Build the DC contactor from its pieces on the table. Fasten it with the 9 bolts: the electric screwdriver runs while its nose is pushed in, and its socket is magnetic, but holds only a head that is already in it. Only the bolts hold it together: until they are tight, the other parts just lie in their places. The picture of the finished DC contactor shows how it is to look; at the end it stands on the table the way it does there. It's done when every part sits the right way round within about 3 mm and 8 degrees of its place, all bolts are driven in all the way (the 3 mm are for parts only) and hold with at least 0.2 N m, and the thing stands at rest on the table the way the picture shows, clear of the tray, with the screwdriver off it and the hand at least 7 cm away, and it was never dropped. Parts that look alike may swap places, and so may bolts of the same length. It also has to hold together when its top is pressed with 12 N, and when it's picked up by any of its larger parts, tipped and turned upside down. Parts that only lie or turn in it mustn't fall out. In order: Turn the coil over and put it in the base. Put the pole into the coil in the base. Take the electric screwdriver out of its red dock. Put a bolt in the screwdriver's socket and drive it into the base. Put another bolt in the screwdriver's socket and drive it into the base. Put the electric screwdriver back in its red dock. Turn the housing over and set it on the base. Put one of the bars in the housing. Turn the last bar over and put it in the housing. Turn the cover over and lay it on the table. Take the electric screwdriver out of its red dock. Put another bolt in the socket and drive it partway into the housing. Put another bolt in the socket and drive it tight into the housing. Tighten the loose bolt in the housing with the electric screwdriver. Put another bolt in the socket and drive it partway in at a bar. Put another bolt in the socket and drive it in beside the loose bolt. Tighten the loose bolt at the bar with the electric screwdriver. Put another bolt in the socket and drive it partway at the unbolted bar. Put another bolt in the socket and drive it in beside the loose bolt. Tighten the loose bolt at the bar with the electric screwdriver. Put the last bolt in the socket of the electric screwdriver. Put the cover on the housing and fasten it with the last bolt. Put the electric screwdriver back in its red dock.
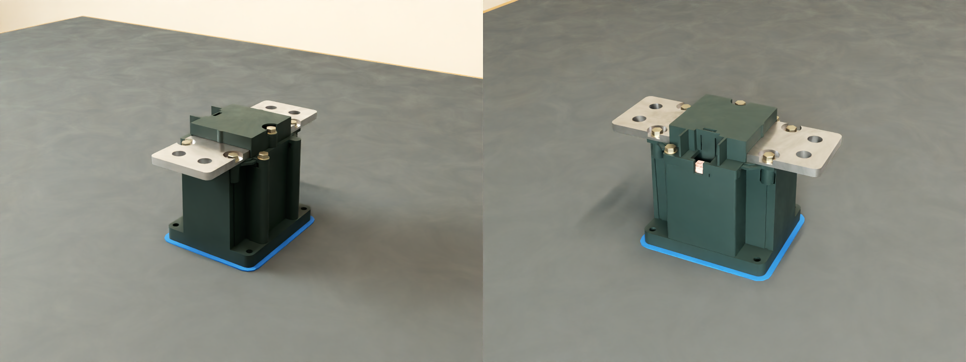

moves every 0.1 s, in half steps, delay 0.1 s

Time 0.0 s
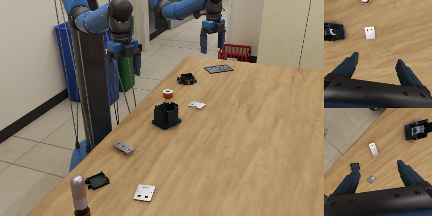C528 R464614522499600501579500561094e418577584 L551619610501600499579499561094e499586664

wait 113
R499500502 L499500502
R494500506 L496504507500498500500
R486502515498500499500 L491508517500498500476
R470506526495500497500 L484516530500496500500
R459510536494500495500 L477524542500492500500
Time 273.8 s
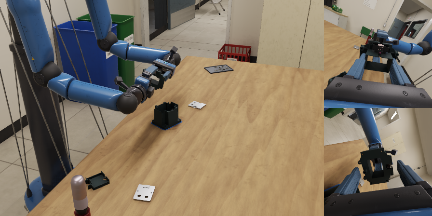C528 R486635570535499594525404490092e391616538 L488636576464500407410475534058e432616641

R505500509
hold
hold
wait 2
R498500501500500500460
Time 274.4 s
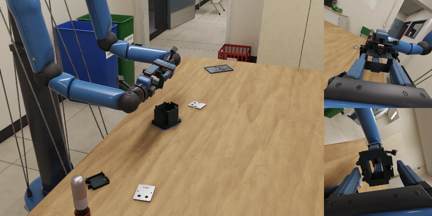C528 R487635572535500594525404490092e392616539 L488636576464500407410475534058e432616641

R498500501500500500460
R500500500500500500460
R500498500500500500460
R500498500500500500460
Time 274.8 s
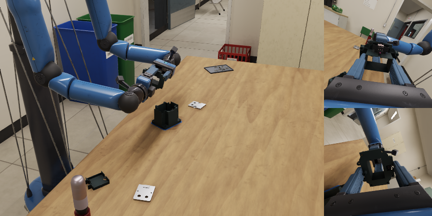C528 R487635572535500594525404490075e391616539 L488636576464500407410475534058e432616641

R500498500500500500490
R500498500500500500490
R500498500500500500490
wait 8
L498500501500500500518
hold
hold
hold
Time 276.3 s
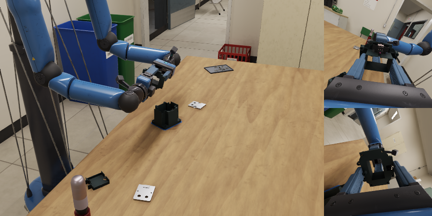C528 R487635572535500594525404491075e391616539 L488636576465500406410475534058e432616641

hold
hold
hold
hold
hold
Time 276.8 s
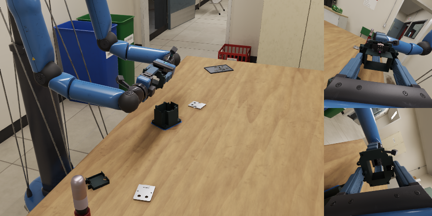C528 R487635572535500594525404490075e391616539 L488636576464500407410475534076e432616641

hold
R500500500
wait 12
R499500496500502500500 L501500504
R496500489 L505500515
R497500484497504505500 L510502526503500495500
R501504483495510512500 L514504538505502488500
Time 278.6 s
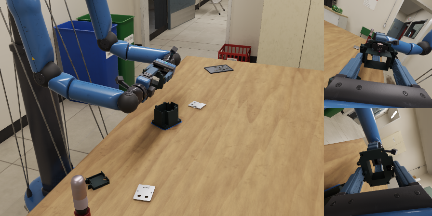C528 R487635571536500593525404490075e391616539 L489636578464500407410475534076e432616641

R504508484493516519500 L513506544506502477500
R509514487492522528500 L515508548506502467500
R514516491488528535500 L510514547510504457500
R516518499487532540500 L507518542513504448500
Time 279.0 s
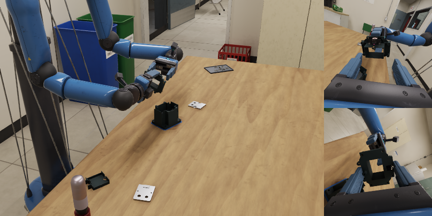C528 R488637567546511588538408492075e386617540 L492638587464510407407489535076e434616642

R520520502485534540500 L504520539516506443500
R520520502485534540500 L504518539517510440500
R517518501486534542500 L506518540518512442500
R517518501486536542500 L508518541520514444500
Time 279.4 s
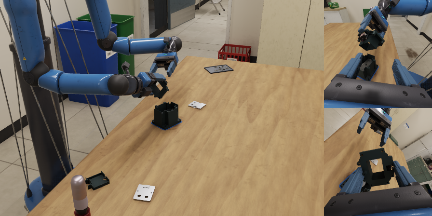C528 R492642567558537572563423489075e379617542 L493642596470535411412525540076e432616643

R517520501486536542500 L511516543520518444500
R515520502486534542500 L512514545521520445500
R515518502486534542500 L510512547523520447500
R513518502486534542500 L513510548524522449500
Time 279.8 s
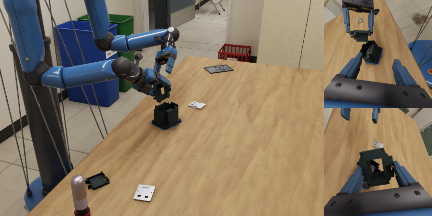C528 R496646567559564550580445477075e381617542 L495645606480559422435551556076e428617643

R511518501486534542500 L513508550527524452500
R511518501486534542500 L512508553530526453500
R509516501486534542500 L513506555530528455500
R507516502486534542500 L513504555531530459500
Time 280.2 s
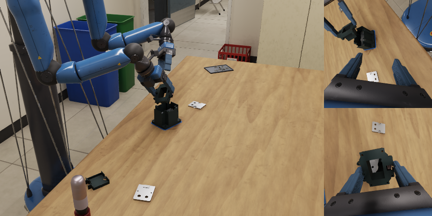C528 R499651568542587525585471457075e398615544 L499648619495581441473556579076e424617643

R507516502486534542500 L511502557534530460500
R509514503486532542500 L512500561534530462500
R507510504486530538500 L512496561538530467500
R505508503489526533500 L509494562539532471500
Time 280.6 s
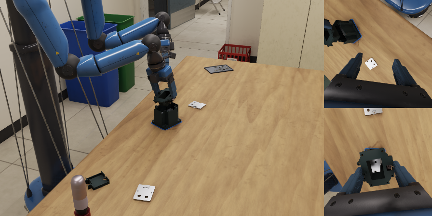C528 R501654568516598507578491438075e415610549 L501648632511593464508536593076e420617642

R503506503491520526500 L505492557538530474500
R501502502493512517500 L504490547533524479500
R499500502497508509500 L502492535525520486500
L501496525518514490500
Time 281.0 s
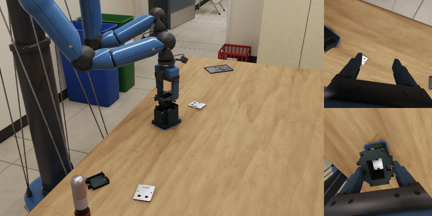C528 R501655569499600499569500428075e424606552 L503646644522596486532507595076e416617642

L500498515511506495500
L500498506506502498500
hold
hold
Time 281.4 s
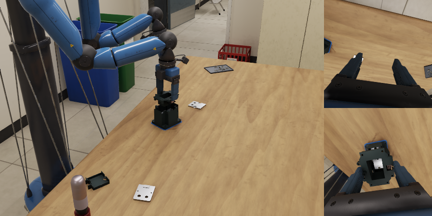C528 R501655569498600499568500427075e424605552 L503645647525596492536499593076e415617642

hold
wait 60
R499504498
R501510496499502498500
R501514496
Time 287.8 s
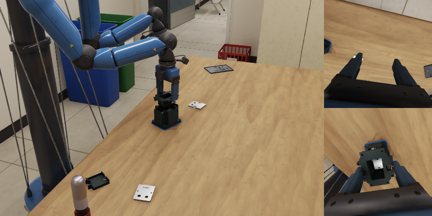C528 R501656568499600499568500427075e423606551 L503645647525596492536499593076e415617642

R499512496
hold
hold
R500500500
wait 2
R500502500
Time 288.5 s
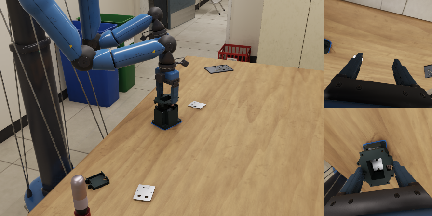C528 R501658568499600499568499426075e423606551 L503645647525596492536499593076e415617642

R500506500502500499500
R500508500
R498510501
R498510501
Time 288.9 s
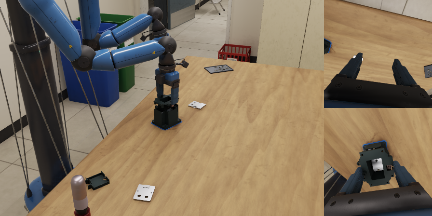C528 R501660568500600499568500426075e423606551 L503645647525596492536499593076e415617642

R500510500
R501508502
R501506504
R501506504
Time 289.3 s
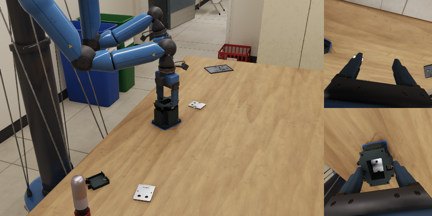C528 R501662568500600499568500426075e423606551 L503645647525596492536499593076e415617642

hold
R498504501
R498506499
R497506497
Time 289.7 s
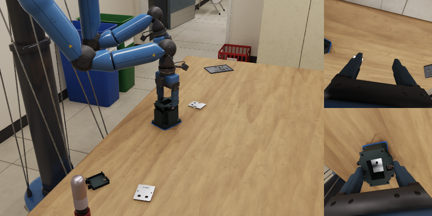C528 R501662568500600499568499426075e422606551 L503645647525596492536499593076e415617642

R494508495
R494508494
hold
R495510497
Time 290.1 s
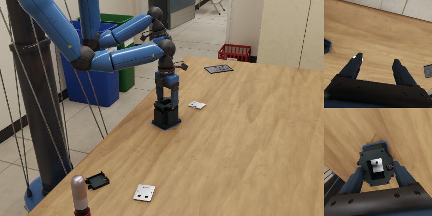C528 R501662568501600500568499427075e422607551 L503645647525596492536499593076e415617642

R502506501
R503502503
R503500503
R503500503
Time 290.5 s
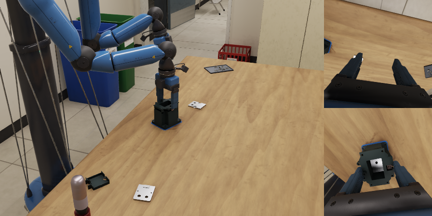C528 R501664568499600499568500426075e422606551 L503645647525596492536499593076e415617642

hold
R503502503
R501502502
R500502500
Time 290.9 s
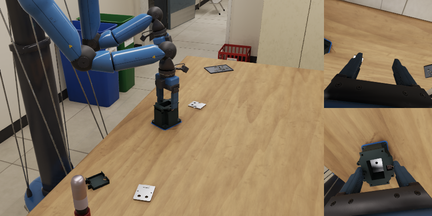C528 R501664568499600499568500426075e423606551 L503645647525596492536499593076e415617642

R498502499
R498502499
R498502499
R500502500
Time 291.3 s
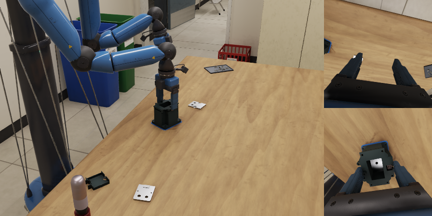C528 R501665568500600499568500427075e422606551 L503645647525596492536499593076e415617642

R502502501
R502502501
R503502503
hold
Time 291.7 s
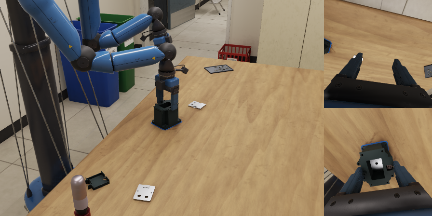C528 R501666568499600499568500426075e422606551 L503645647525596492536499593076e415617642

R503502503
hold
R502504501
R504504499
R503504497
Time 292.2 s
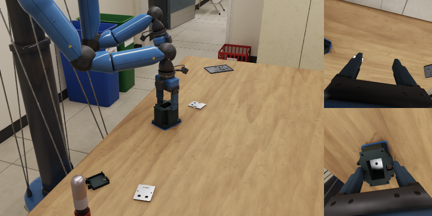C528 R501666568500600500568500426075e422606551 L503645647525596492536499593076e415617642

R503506497
hold
hold
hold
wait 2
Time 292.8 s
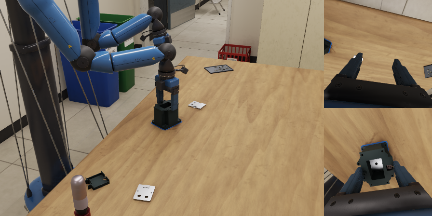C528 R501666568500600500568500427075e422606551 L503645647525596492536499593076e415617642

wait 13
R503504497498500501514
hold
hold
hold
hold
R500500500
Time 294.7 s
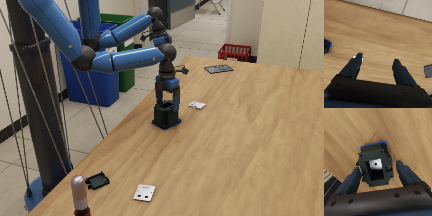C528 R502666567500600499568500427089e423606551 L503646647525596492536499593076e415617642

hold
R498494501
R498486501
R498470499
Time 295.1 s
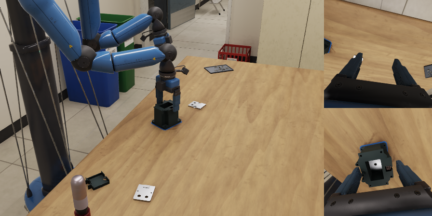C528 R501665568500600499568499427089e423606551 L503645647525596492536499593076e415617642

R499454498
R500454500
R499462502
R498478501
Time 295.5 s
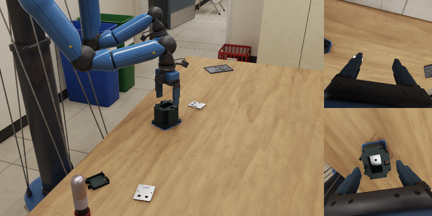C528 R501657567500600499568499427089e423606551 L503645647525596492536499593076e415617642

hold
hold
hold
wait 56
R496498495500496500500 L503502495
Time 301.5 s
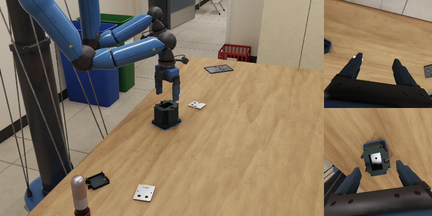C528 R501655567500600499568499427089e423606551 L503645647525596492536499593076e415617642

R490498486498488501500 L511504488501500502510
R479496473496478499500 L520508477501498504500
R469494459496466499500 L529514464502498506500
R458492446494454500500 L539520450503498510500
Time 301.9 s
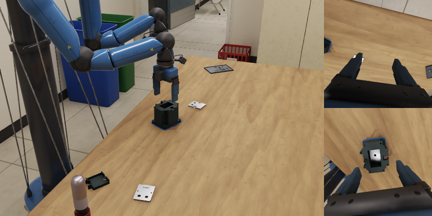C528 R499654564500600498574498433089e420607550 L505647644524597492536499593082e417617642

R448492434491442499500 L546524440504496511500
R441494424489436499500 L551524434504496513500
R437492419489434499500 L554524431504496513500
R437490419489432499500 L554522429504496511500
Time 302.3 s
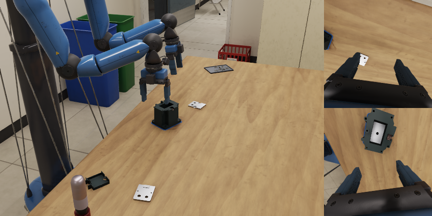C528 R486652548504600492597495476089e404614544 L517653629514599496533499594086e435616640

R436488419487432498500 L550522432504496511500
R436486419487432498500 L544520440504496511500
R436486419489432499500 L539516448501496510500
R434488422489434499500 L530512461500498506500
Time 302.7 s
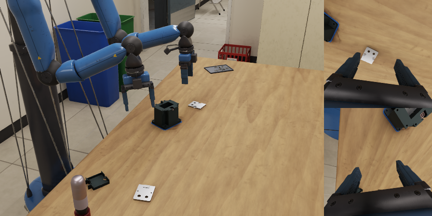C528 R473650532510599489597493522089e391616541 L527657616505600499530499595086e448612635

R434488422487434500500 L520508475501498504500
R439488423487432498500 L510502486
R441488424489434497500
R448490432489442499500 L500500500
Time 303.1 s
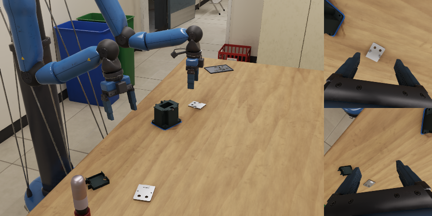C528 R459647515517598489573495568089e376617543 L532659610501600500529499596086e455609632

R456492445489452499500
R467494460492462500500
R479498473494474502500
R490500486498486501500
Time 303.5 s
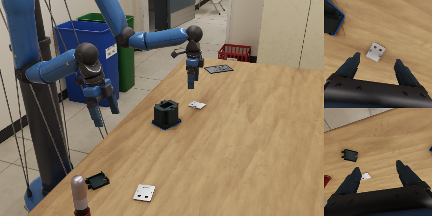C528 R448645503523597491540499592089e371616548 L532659610502600500529499596086e455609632

R496500495
hold
hold
hold
hold
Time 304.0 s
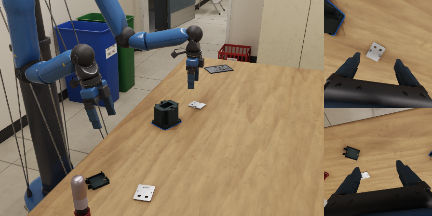C528 R447645502523597491536500593089e371616548 L532659610502600500529499596086e455609632

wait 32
L500502500500502500500
L501512498500506500500
L505526496499512498486
L509542495499522498500
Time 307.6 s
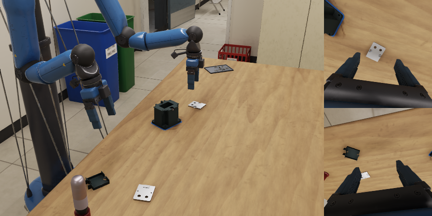C528 R448645502523597491536500593089e371616548 L532661610502600500531499595086e455609632

L509554495498528499500
L510558493497532497500
L510552493499530496500
L507538496499520498500
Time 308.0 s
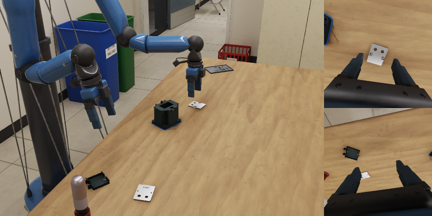C528 R448645502523597491536500593089e371616548 L534673608503600498552500586072e457608631

L504522499499512498500
L502510499499506498500
hold
hold
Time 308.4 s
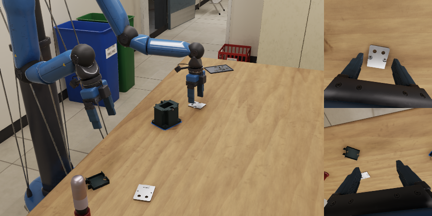C528 R448645502523597491536500593089e371616548 L535678608504600498559500581072e458608631

hold
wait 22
L500504500
L501512502
L502518501
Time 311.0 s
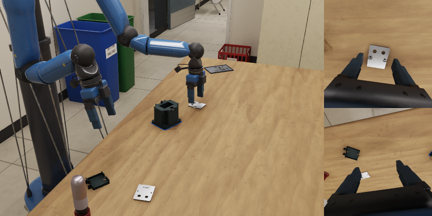C528 R448645502523597491536500593089e371616548 L535678608504600498559499581072e458608631

L502522499
L500522500
L500520500
L502514499
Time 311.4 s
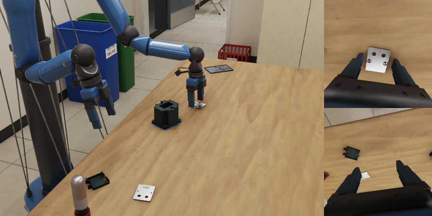C528 R448645502523597491536500593089e371616548 L535683608504600498559500581072e459607631

L502508499
hold
hold
hold
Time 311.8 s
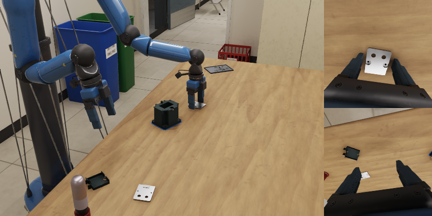C528 R448645502523597491536500593089e371616548 L536685608504600498559499581072e460607630

hold
L498500501500500500460
L500500500500500500460
L500500500500500500460
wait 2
L500498500500500500460
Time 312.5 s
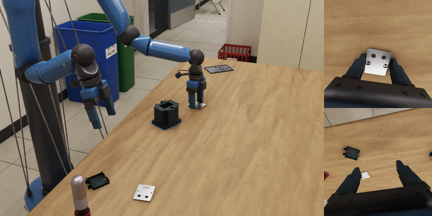C528 R448645502523597491536500593089e371616548 L536685608504600498559499581055e460607630

L500498500500500500490
L500498500500500500490
L500498500500500500490
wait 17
L500494500
L499486498
L497474497500504500500
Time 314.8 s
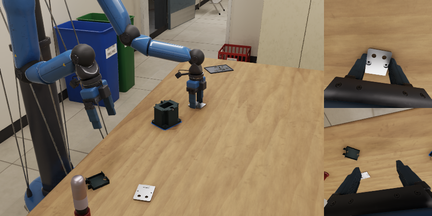C528 R448645502523597491536500593089e371616548 L536685608504600498559500581055e459607631

L494460494500510500500
L490448488500518500500
L484440482502530499500
L478438475502544499500
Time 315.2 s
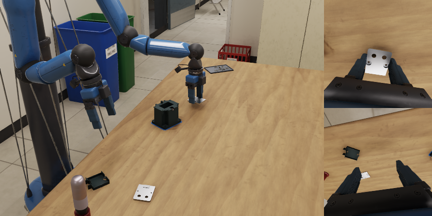C528 R448645502523597491536500593089e371616548 L534675606504600497567499574055e456609631

L471444467501556502500
L465454462501562502500
L465462462502566499500
L467468460502570499500
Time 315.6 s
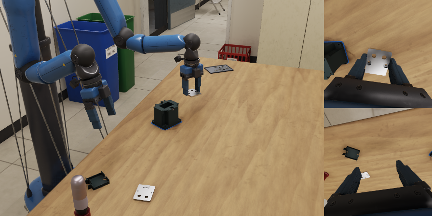C528 R448645502523597491536500593089e371616548 L527664598503600497592498539055e452610629

L465472461502570501500
L465478461502570501500
L464484459500570500500
L464488459500568500500
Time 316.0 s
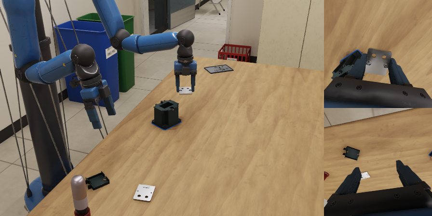C528 R448645502523597491536500593089e371616548 L520658589502600498599498485055e448611627

L467494460501566502500
L470498463501562502500
L476502470500552500500
L480504477500538500500
